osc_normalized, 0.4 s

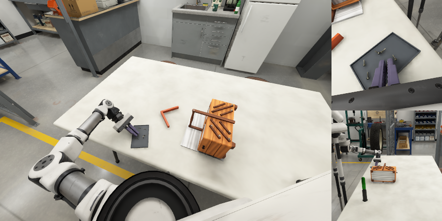R 656 42 18, -56 -56 -62, -71 71 0, 6. Base. Head -16 49. Camera 245 -21 659, 63 -18 -76, -27 -96 0

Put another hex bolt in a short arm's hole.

[-0.006, 0.001, 0.101, 0.000, 0.000, 0.000, 0.93, 0.000, 0.000, 0.000, 0.000, 0.000]
